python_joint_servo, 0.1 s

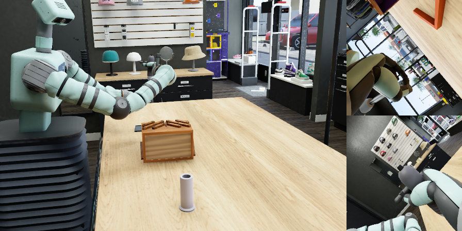R joints 68 11 -24 68 149 -82 54, 474 117 358, -84 52 18, 52 85 -4, 0, tips 11 48 97, 17 24 96, 5 36 64. L joints 48 29 -61 123 7 -121 31, 501 106 177, 70 70 -18, -71 71 0, 0, tips 15 -33 90, 16 -44 92, 5 -36 59. Torso joints 209. Base. Camera 354 -1507 543, 16 95 -27, 99 -17 -3
right.servo_j([1.194, 0.194, -0.427, 1.188, 2.597, -1.434, 0.947])
right.gripper.move(0.000)
right.move_thumb(0.011, 0.048, 0.097)
right.move_index(0.017, 0.024, 0.096)
right.move_middle(0.005, 0.036, 0.064)
left.servo_j([0.839, 0.512, -1.060, 2.153, 0.126, -2.104, 0.548])
left.gripper.move(0.000)
left.move_thumb(0.015, -0.033, 0.090)
left.move_index(0.016, -0.044, 0.092)
left.move_middle(0.005, -0.036, 0.059)
torso.move(0.209)
base.move(0.000, 0.000, 0.000)

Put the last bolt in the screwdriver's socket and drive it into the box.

right.servo_j([1.192, 0.195, -0.428, 1.192, 2.595, -1.433, 0.947])
right.move_thumb(0.018, 0.059, 0.091)
right.move_index(0.019, 0.017, 0.090)
right.move_middle(0.005, 0.035, 0.061)
left.move_thumb(0.015, -0.036, 0.089)
left.move_index(0.015, -0.043, 0.091)
